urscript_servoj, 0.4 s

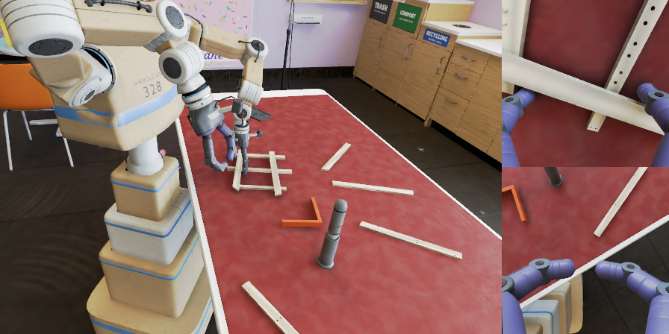R joints 144 44 -123 129 -68 8 -95, 400 -293 348, 42 0 -91, -6 -100 -3, 18, tips 0 -18 130, 0 17 131. L joints 77 28 -113 107 -65 -20 -67, 296 214 16, 0 0 -100, 59 -81 0, 105, tips 0 61 146, 0 -60 147. Torso joints 531. Base. Camera 575 -885 758, -17 81 -56, 97 24 6
servoj([2.5208, 0.7736, -2.1410, 2.2593, -1.1911, 0.1418, -1.6661]) # right
rq_move(218) # right
set_thumb([0.000, -0.018, 0.130]) # right
set_index([0.000, 0.017, 0.131]) # right
servoj([1.3394, 0.4904, -1.9740, 1.8728, -1.1273, -0.3550, -1.1640]) # left
rq_move(43) # left
set_thumb([0.000, 0.061, 0.146]) # left
set_index([0.000, -0.060, 0.147]) # left
set_torso([0.531])
set_base([0.000, 0.000, 0.0000])

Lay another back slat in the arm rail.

set_thumb([0.000, -0.017, 0.130]) # right
set_index([0.000, 0.018, 0.131]) # right
servoj([1.3514, 0.5179, -1.9958, 1.9023, -1.1131, -0.3593, -1.2974]) # left
rq_move(44) # left
set_thumb([0.000, 0.062, 0.146]) # left
